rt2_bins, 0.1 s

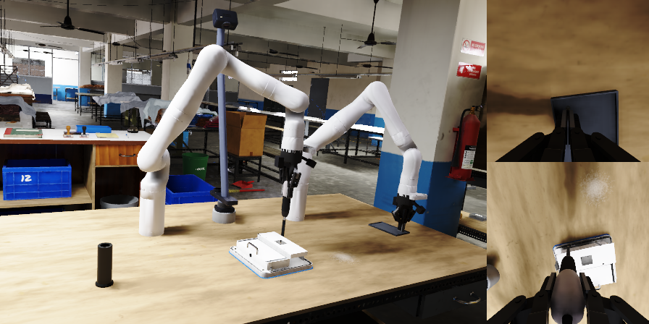R 353 66 224, 0 -1 -100, 99 -17 0, 34. L 343 703 28, 0 0 -100, -3 -100 0, 2. Camera 1456 -725 551, -86 47 -18, 47 88 8

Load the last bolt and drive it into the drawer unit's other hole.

0 128 128 128 128 128 128 255 128 128 128 128 128 128 255
